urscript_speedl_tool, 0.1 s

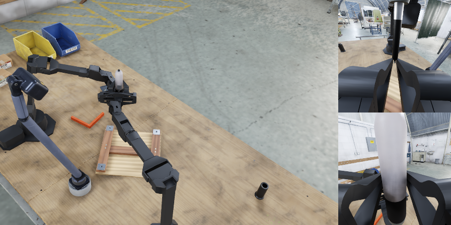R -127 896 1106, -7 -2 100, 100 0 7, 32. L -130 1054 1101, 36 23 -90, -93 0 -37, 6. Camera 1339, 7 69 72, 99 -10 0

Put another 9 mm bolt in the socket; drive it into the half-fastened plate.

speedl(in_tool([0.001, -0.006, 0.000, 0.03, 0.00, -0.01]), a=5) # right
rq_move(174) # right
speedl(in_tool([-0.004, 0.002, 0.001, 0.00, 0.00, 0.00]), a=5) # left
rq_move(232) # left
